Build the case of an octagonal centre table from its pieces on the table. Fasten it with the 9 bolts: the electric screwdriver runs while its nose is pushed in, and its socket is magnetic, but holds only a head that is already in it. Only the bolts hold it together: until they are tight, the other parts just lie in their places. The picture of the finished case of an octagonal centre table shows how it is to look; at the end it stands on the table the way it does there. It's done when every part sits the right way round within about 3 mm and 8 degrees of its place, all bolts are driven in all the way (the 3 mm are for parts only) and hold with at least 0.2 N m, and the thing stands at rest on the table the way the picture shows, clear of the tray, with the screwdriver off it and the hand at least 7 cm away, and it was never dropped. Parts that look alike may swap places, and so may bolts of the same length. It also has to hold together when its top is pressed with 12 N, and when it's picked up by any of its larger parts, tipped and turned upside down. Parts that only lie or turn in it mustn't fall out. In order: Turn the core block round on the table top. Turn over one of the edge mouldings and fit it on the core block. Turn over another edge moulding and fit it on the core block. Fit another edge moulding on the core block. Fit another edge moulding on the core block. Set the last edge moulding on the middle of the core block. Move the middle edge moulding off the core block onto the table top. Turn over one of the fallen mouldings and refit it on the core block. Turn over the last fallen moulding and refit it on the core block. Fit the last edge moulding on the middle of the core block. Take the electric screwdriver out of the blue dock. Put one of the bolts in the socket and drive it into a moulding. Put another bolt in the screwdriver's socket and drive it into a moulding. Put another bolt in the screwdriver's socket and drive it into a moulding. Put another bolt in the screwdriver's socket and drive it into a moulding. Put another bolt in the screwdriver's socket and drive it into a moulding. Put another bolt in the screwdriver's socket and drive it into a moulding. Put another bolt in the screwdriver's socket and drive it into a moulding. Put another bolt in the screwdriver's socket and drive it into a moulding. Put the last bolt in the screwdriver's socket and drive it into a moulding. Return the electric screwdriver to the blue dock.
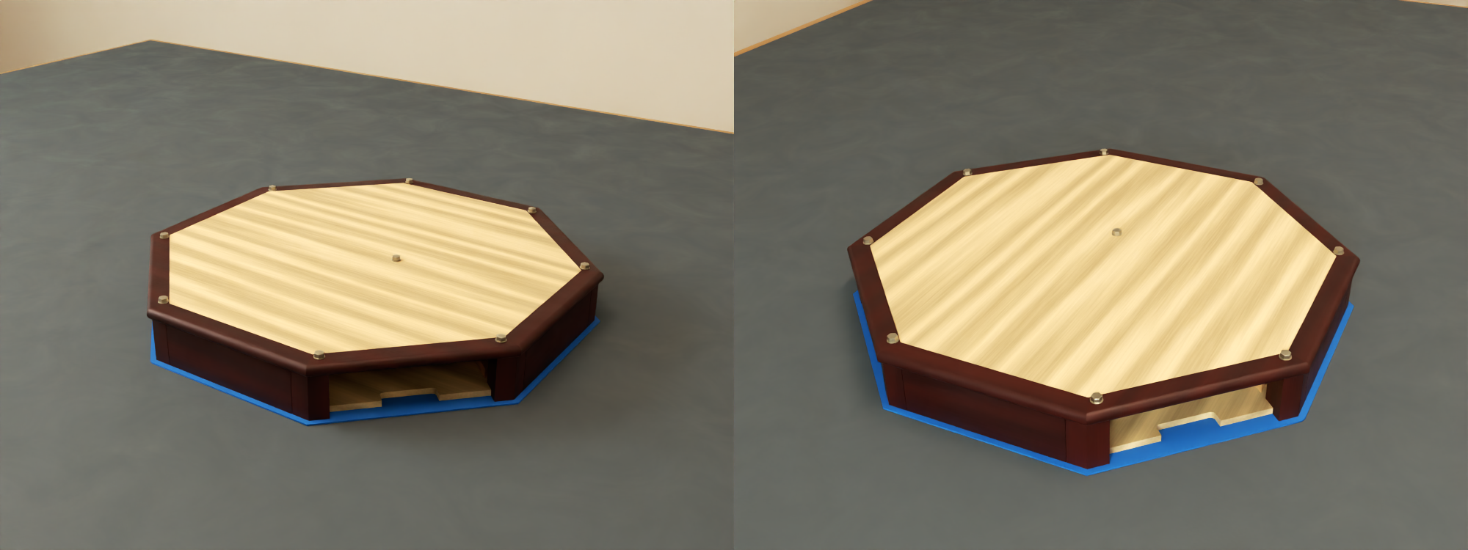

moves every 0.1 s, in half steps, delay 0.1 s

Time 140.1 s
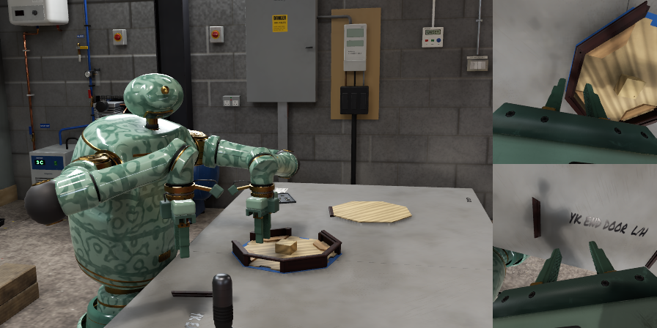C510 R460612570499600500529500404051e394574546 L508630647501600500547499588033e529589715

R482516433500512500500
R479518421500512500500
R476520414498514499500
R474520413498514499500
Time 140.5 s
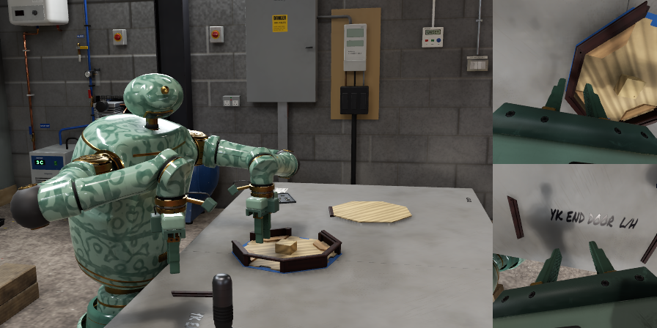C510 R456617554499600501519501402051e385576547 L508630647501600500547499588033e529589715

R475518416498514499500
R474518418497514501500
R474518418499514502500
R475518416500514500500
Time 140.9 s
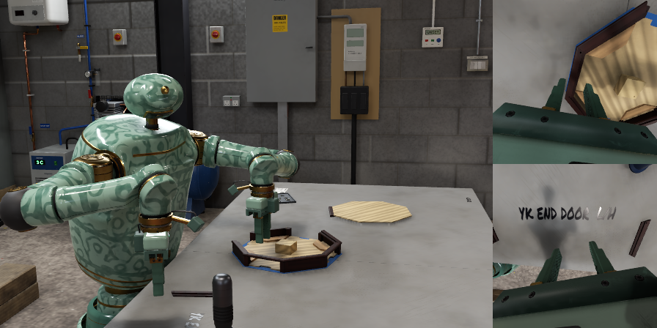C510 R450621533499600501508501400051e381578548 L508630647501600500547499588033e529589715

R475518416498514499500
R473520415498514499500
R474520413498514499500
R475520411498514499500
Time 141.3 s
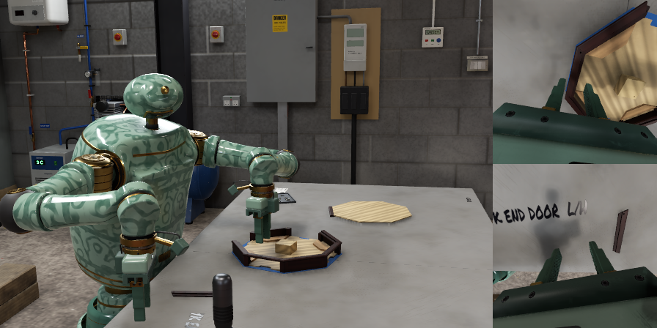C510 R444626514500600502497502400051e381579548 L508630647501600500547499588033e529589715

R477522412497514501500
R480522419497514501500
R484526430498512499500
R486534447498508499500e527504496
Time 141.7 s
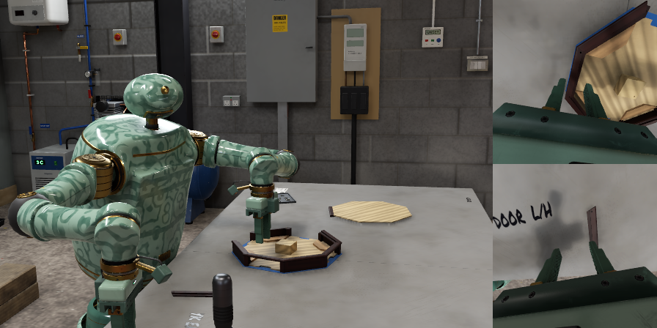C510 R440631498500600502488502401051e388581547 L508630647501600500547499588033e529589715

R493538467496506500500
R498534483
R501528494
R503518499
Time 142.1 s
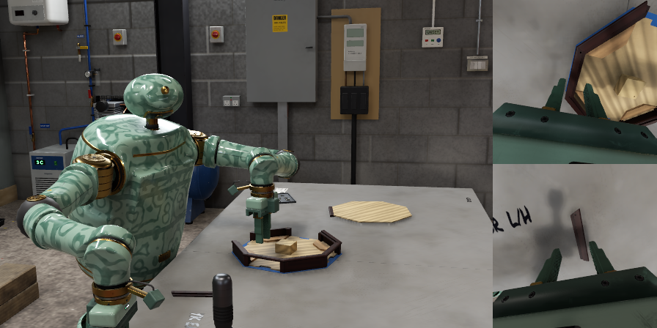C510 R439639493499600500485500401051e390582547 L508630647501600500547499588033e529589715

R502508501500500500500
R502502501
hold
hold
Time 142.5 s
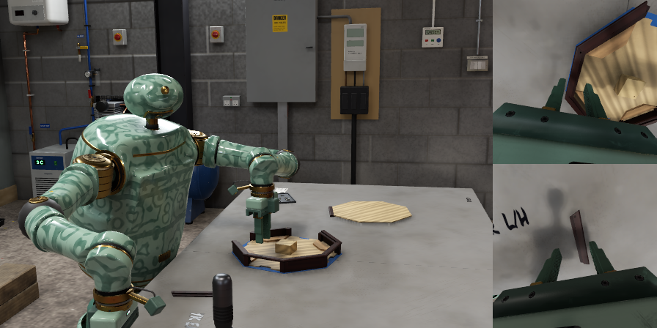C510 R440640493499600501485500401051e391583547 L508630647501600500547499588033e529589715

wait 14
R497500501500500500496
R496504498
R497512496
R496522495500500500496
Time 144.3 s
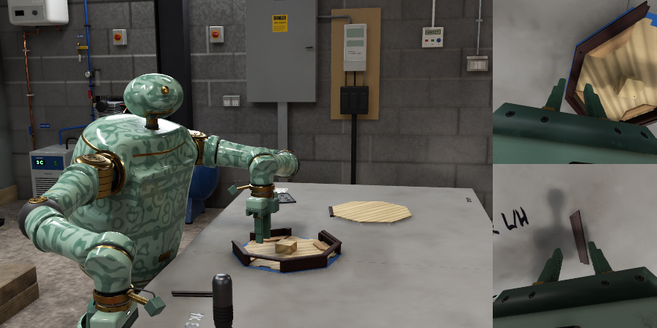C510 R439641493499600501485500401047e391583547 L508630647501600500547499588033e529589715

R493530492
R494532490498502499496
R495530493
R496522495500500500496
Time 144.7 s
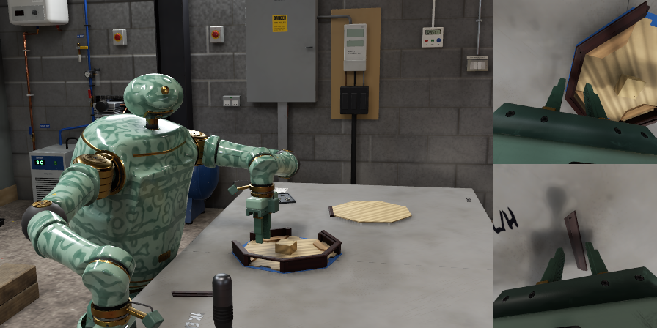C510 R439648491500600500485500401039e393586547 L508630647501600500547499588033e529589715

R496516498
R500508500
R499504502
hold
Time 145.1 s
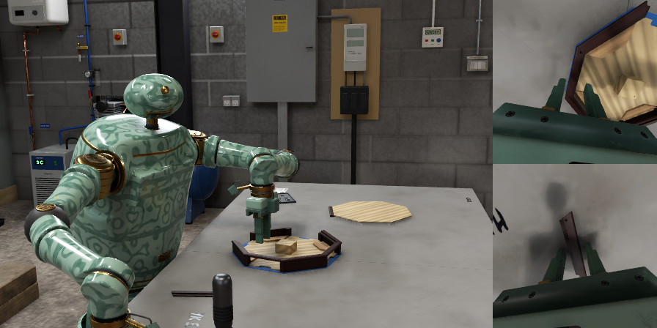C510 R438651491499600501485500401035e394587547 L508630647501600500547499588033e529589715

hold
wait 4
R499498502501500498497
R500498500501500498496
R498498499500500500508
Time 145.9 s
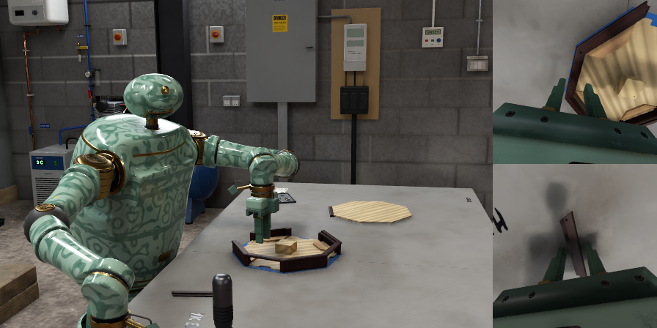C510 R438651491500600501485501401031e393587547 L508630647501600500547499588033e529589715

R500500500500500500497
hold
R499498502
R499498502500500500497
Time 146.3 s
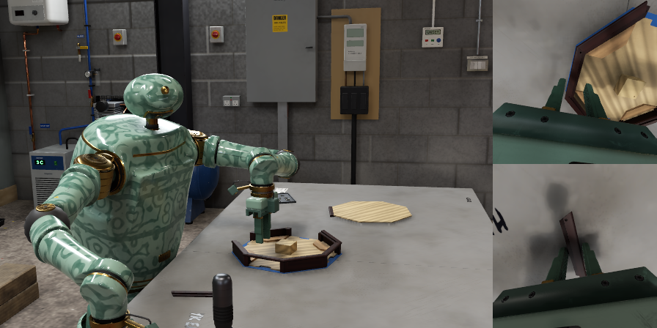C510 R438651491500600501485501401028e393587547 L508630647501600500547499588033e529589715

hold
R500500500498500499497
hold
R497498501500500500497
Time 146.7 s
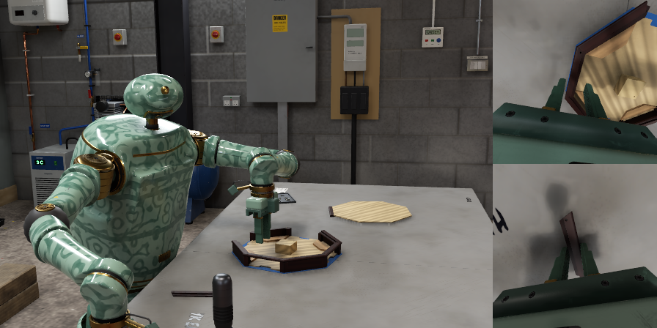C510 R438651491500600500485500401022e393587547 L508630647501600500547499588033e529589715

hold
hold
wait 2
R500496500
R500486500
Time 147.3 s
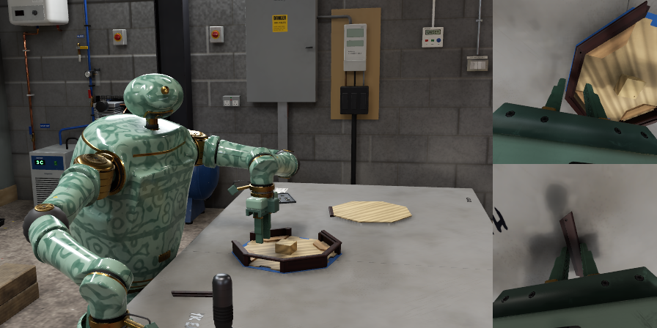C510 R438651491500600501485501401021e393587547 L508630647501600500547499588033e529589715

R501472503
R499458502
R500446500
R498442499
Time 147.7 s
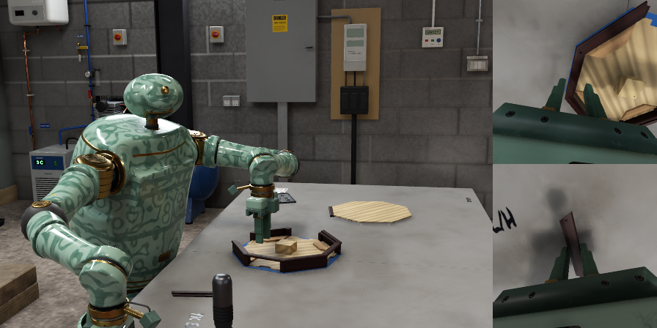C510 R438643491500600500485500401021e392584547 L508630647501600500547499588033e529589715

R497448501
R497462501
R497476501
hold
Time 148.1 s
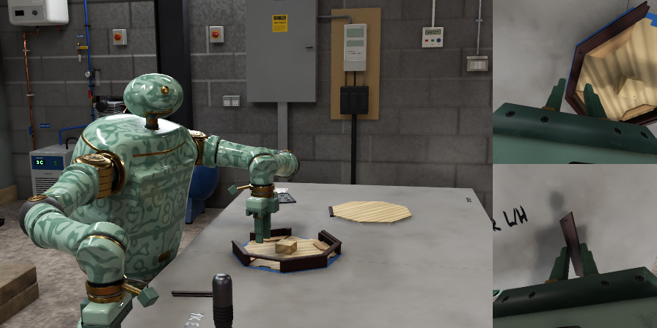C510 R438634491500600500485500401021e391582546 L508630647501600500547499588033e529589715

hold
hold
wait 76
B500502500
B498507500
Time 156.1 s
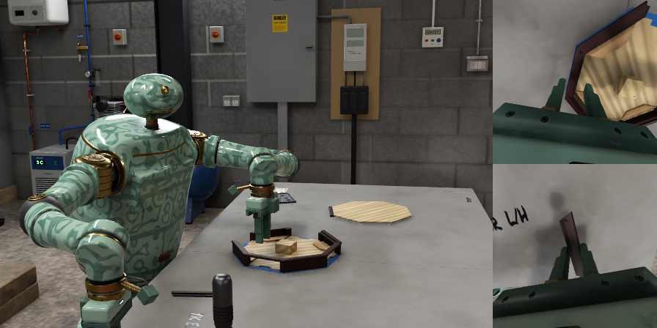C510 R438634491500600501485501401021e392582547 L508630647501600500547499588033e529589715

R501496503 B496515500
B494524500
B491533499
B489540499
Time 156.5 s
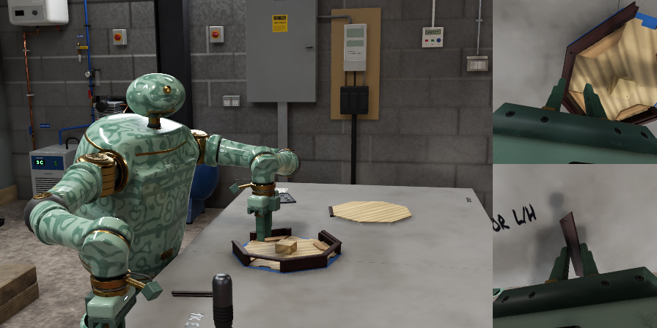C510 R440634499500600501485501401021e394582557 L510631655501600501547499588033e531589725

B488546500
B487552500
B485557499
B484561499
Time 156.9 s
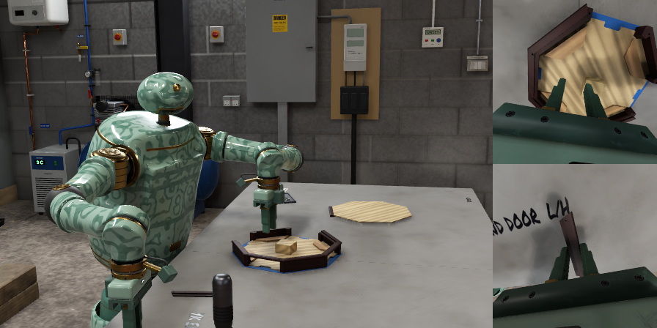C510 R444634520500600501485501401021e399582580 L515631677501600501547499588033e536589748

B484562500
B484564499
B484563499
B484562500
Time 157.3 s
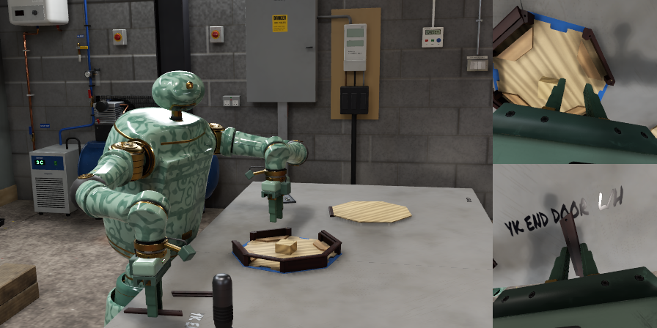C510 R450634548500600501484501401021e405582607 L522631704501600500547499588033e543589775

B484559500
B486555499
B487551499
B488544500
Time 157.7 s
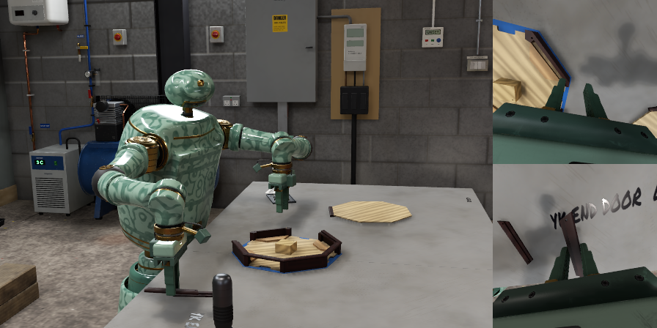C510 R457634576500600500484500401021e410582632 L528630732501600500547500588033e549589800

B490537500
B492529500
B495521500
B497513500
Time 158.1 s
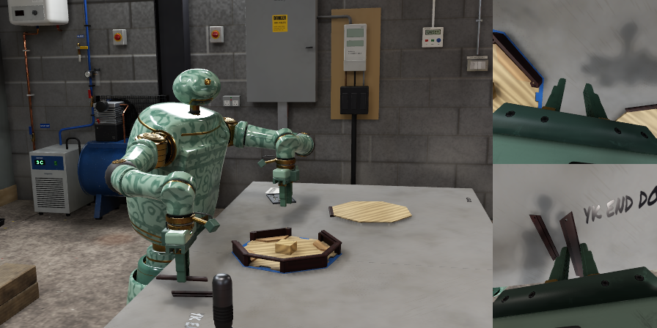C510 R459634589500600500484500401021e414582645 L531630745501600500547500588033e552589813

hold
hold
hold
hold
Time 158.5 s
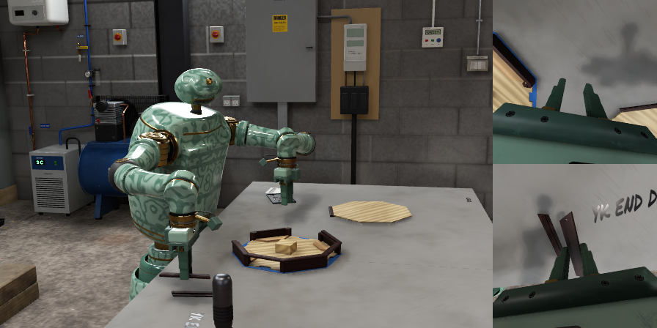C510 R460634591500600501484501401021e414582647 L531630747501600500547499588033e552589814

hold
hold
hold
hold
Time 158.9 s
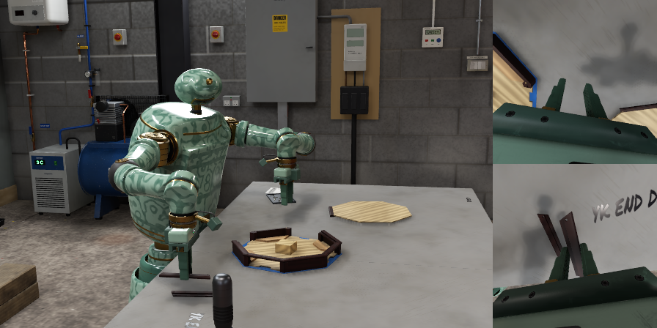C510 R460634591500600501484501401021e414582647 L531630747501600500547499588033e552589814

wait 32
R499498502500500500496
R503498511500492500500 L502496508
R508500523500482500500 L506492519
R517498539500468500500 L513488534
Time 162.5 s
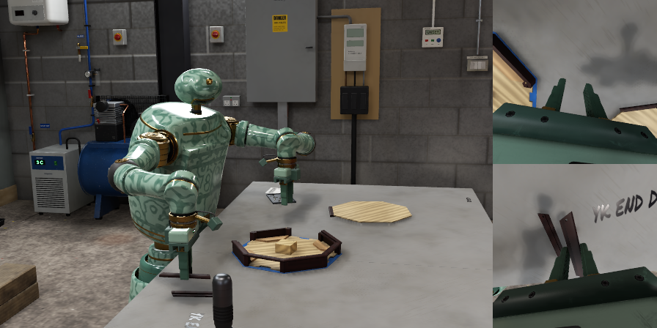C510 R461634592500600500489500401021e412582647 L532630748501600500547499588033e553588816

R526494557500452500500 L519484549
R532494574500440500500 L524480565
R534498584502432501500 L528476574
R536498588503428499500 L529476577
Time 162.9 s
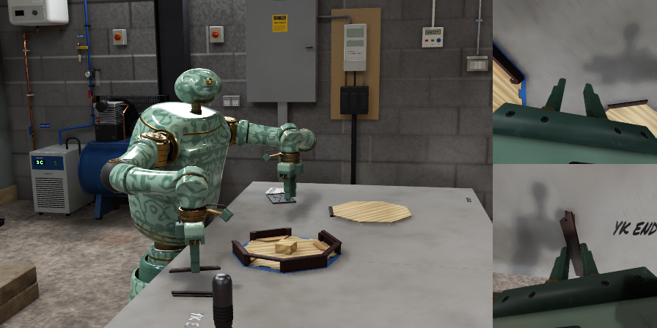C510 R467634608500600500533500406021e407582647 L537626762501600500547500588033e554585830

R538496589503426499500 L531476578
R539496587502426501500 L531474578
R540498585500426500500 L531474578e487492582
R540498585500426500500 L530474580
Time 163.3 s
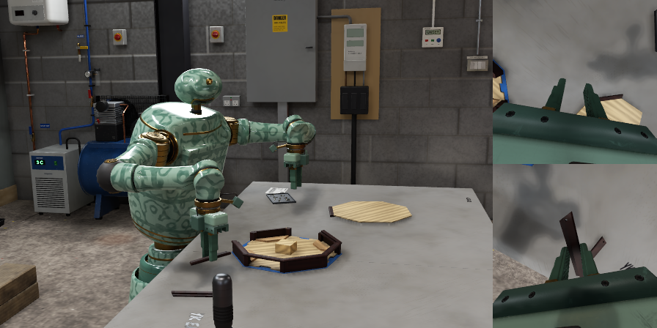C510 R475633624499600500574500432021e406582648 L543621776501600500547500588033e553582848

R538498585502428501500 L528474583
R540500585502428501500 L529474584499500502500
R544500587500428500500 L528474579
R544498587500428500500 L525476571502500501500
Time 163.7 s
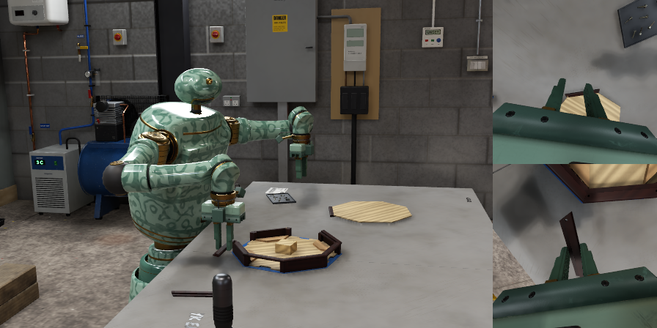C510 R483633643499600500598501481021e413584647 L549616794500600499547501588033e546580866

R541498588503426499500e547506498 L519480561
R539496587503428499500 L513486543
R539496587500428500500 L510490528
R539496587500428500500 L506496515
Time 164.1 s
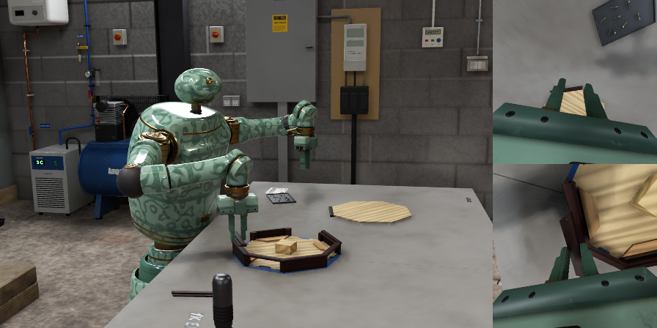C510 R492633662499600500593501536021e424586647 L553612806500600499547501588033e542578875

R539496587500428500500
R537498586501428498500
R539500587501428498500 L498498499
R539500587500430500500
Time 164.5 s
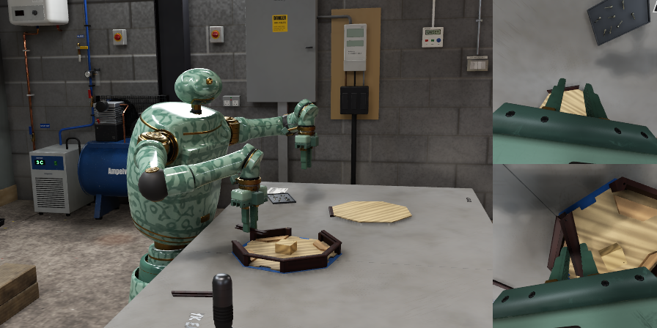C510 R501632681500600500559500581021e440590650 L554612807500600500547500588033e541578875

R539500587500428500500
R540500585503428499500
R538500585503430499500
R532504574501438498500
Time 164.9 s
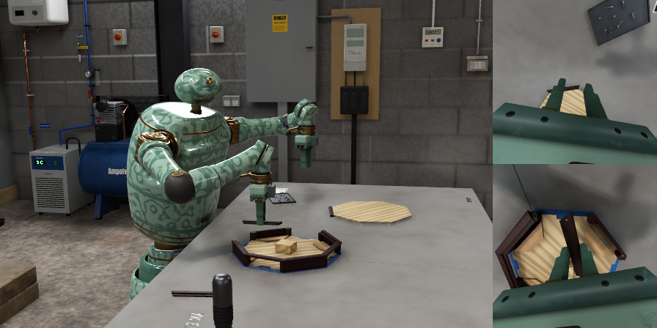C510 R510633701500600500508500600021e457594658 L554612807500600500547500588033e542578875

R526512564499448497500
R516522545501464498500
R508528527500478500500e514538524
R503526511500490500500
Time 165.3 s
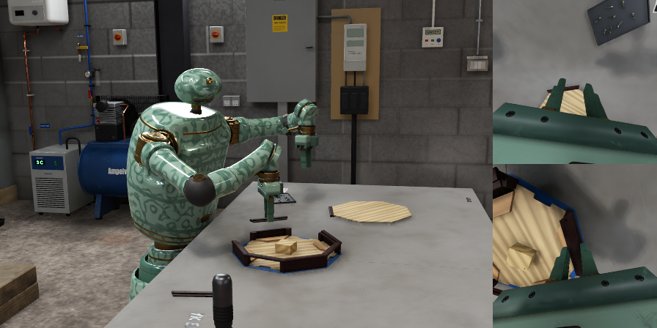C510 R515636713500600500473500596021e464600664 L554612807500600500547500588033e542578875

R500518504
R499510502
hold
hold
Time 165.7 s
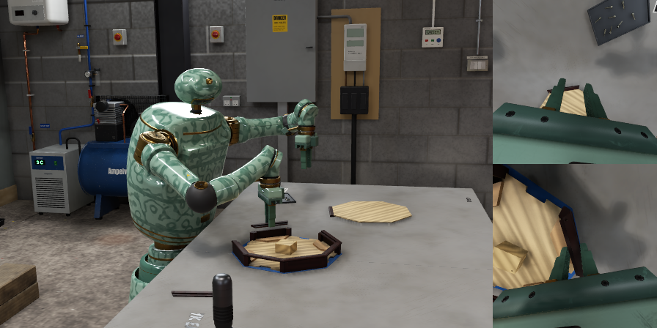C510 R515640714500600500471500596021e464603665 L554612807500600500547500588033e541578875

R498498499
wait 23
R500500500
R500502500
R501506498
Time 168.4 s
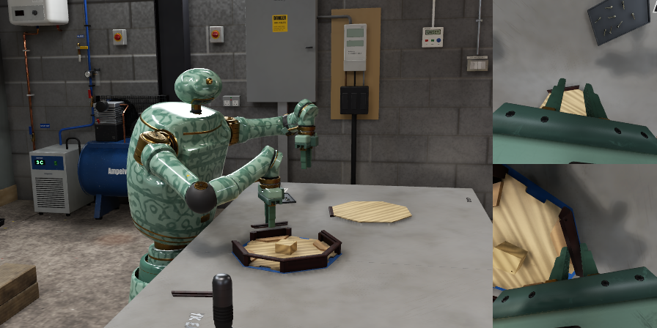C510 R515640714500600500471500596021e464603665 L554612807500600500547500588033e541578875

R501510498
R500510500
R500508500
R498506499
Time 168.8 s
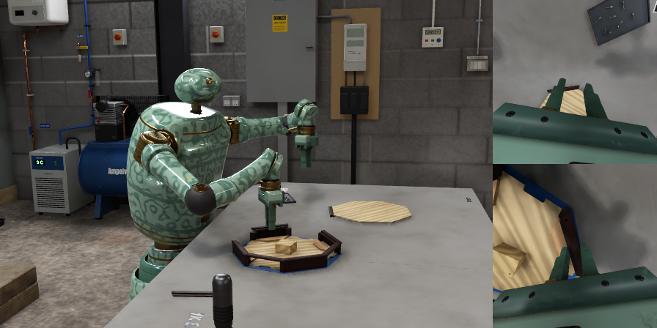C510 R516642713500600500471500596021e464605666 L554612807500600500547500588033e541578875

R498504499
R499504502
R499504502
hold
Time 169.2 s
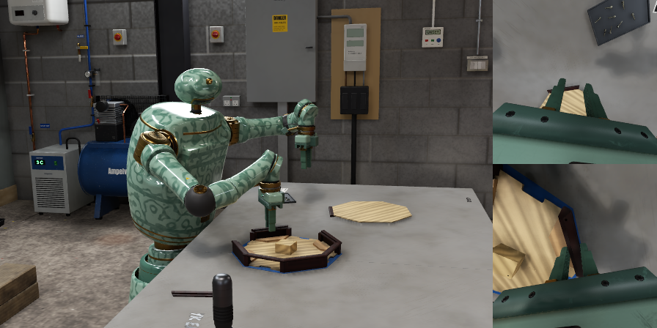C510 R516643713500600500471500596021e463606666 L554612807500600500547500588033e541578875

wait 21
R499502502500500500515
R499502502500500500513
hold
R498498499
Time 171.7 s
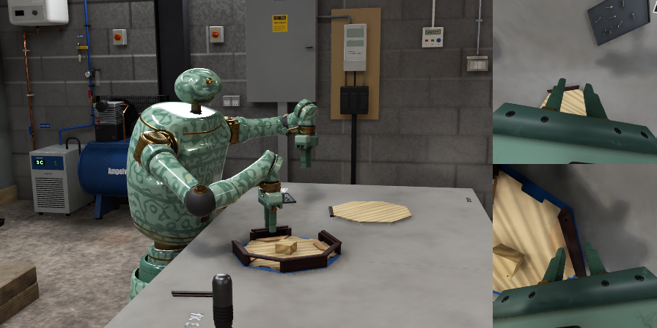C510 R516644713500600500471500596034e463606666 L554612807500600500547500588033e541578875

hold
R500492500
R501484503
R499470502
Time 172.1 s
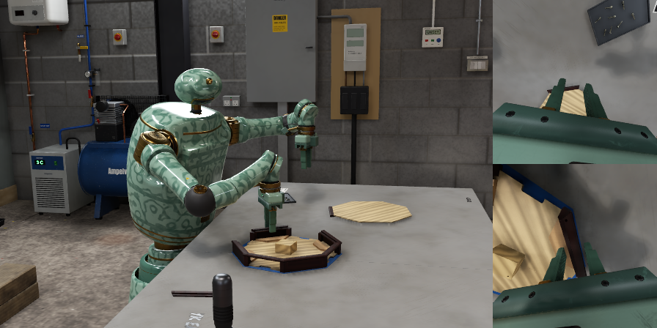C510 R516643713500600500471500596034e464604666 L554612807500600500547500588033e541578875

R499458502
R499452502
R500456500
R501468498
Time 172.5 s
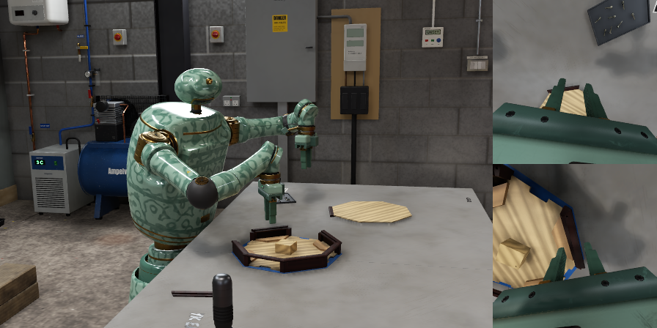C510 R516634714500600500471500596034e466596664 L554612807500600500547500588033e541578875

R500480500
R500490500
hold
hold
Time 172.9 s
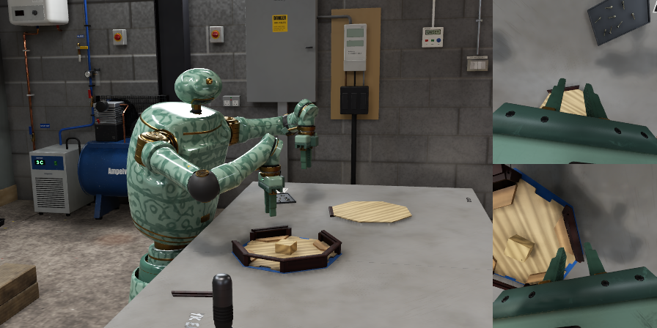C510 R516630713500600500471500596034e466594664 L554612807500600500547500588033e541578875

hold
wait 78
R497498501500500500517
R495498493500506500500
R491498484500516500500
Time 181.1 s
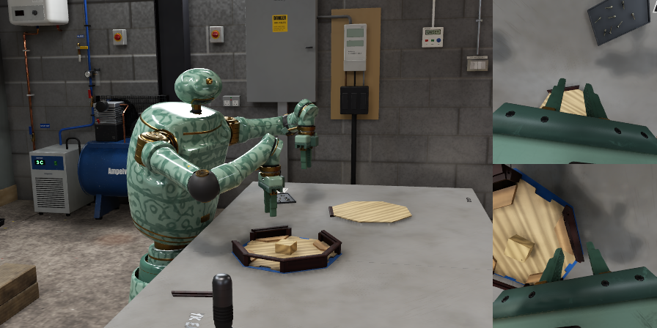C510 R515630712500600500474500597051e466594663 L554612807500600500547500588033e541578875

R482498465500532500500
R473500449500548500500
R466500432500562500500e440490460
R462498423500572500500
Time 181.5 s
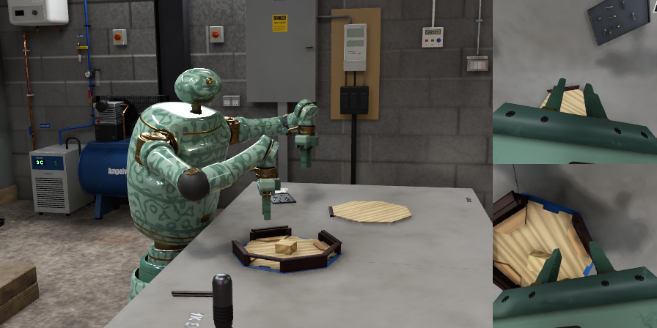C510 R510630702500600500507500600051e456592657 L554612807500600500547500588033e542578875

R461498417500578500500
R462496415500578500500
R460498415499578502500
R459500416499578502500
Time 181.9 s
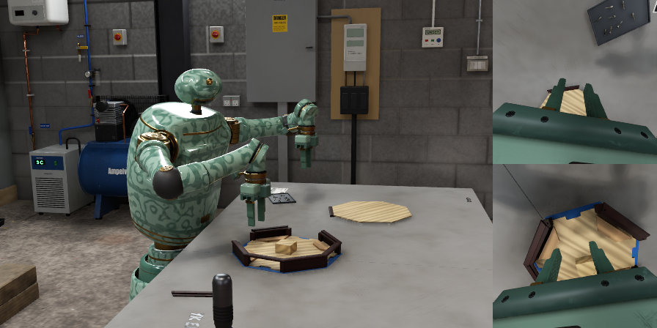C510 R501630681500600500568500573051e439587649 L554611807500600500547500588033e542578875

R461502417500578500500
R462500415500576500500
R460500415499578502500
R458500418499578502500
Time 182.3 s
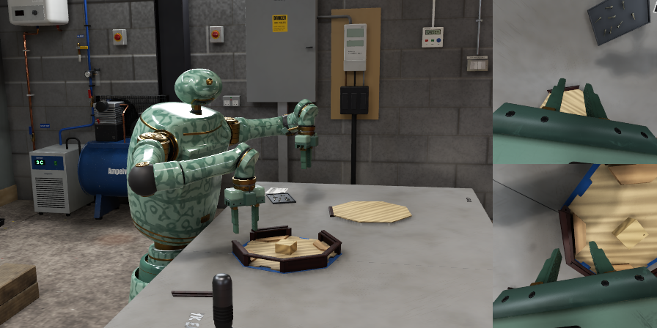C510 R494630665500600500596500529051e424584647 L554612807500600500547500588033e542578875

R458500418500576500500
R459500416500576500500
R457500415499578502500
R457500415497578501500
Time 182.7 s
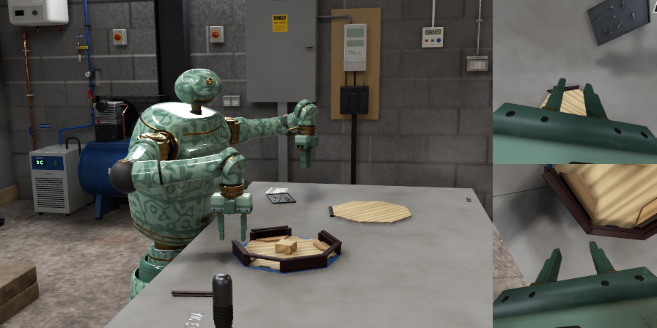C510 R484631646499600501595501470051e412581647 L554612807500600500547500588033e542578875

R456498417498578499500
R456498417500578500500
R458498418500576500500
R461500417499576502500
